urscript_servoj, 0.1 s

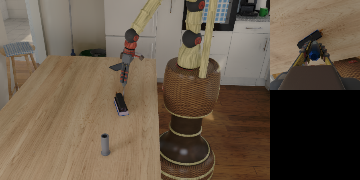R joints -34 1 34 106 -9 32 54, 458 258 185, 15 0 -99, -22 -97 -3, 29. Torso joints 199. Base. Camera 330 1735 944, 4 -87 -49, -100 -5 1
servoj([-0.5893, 0.0094, 0.5946, 1.8486, -0.1603, 0.5601, 0.9496])
rq_move(200)
set_torso([0.199])
set_base([0.000, 0.000, 0.0000])

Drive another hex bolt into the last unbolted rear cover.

servoj([-0.5915, 0.0105, 0.5957, 1.8480, -0.1619, 0.5584, 0.9533])
rq_move(227)
set_base([0.000, 0.000, -0.0001])
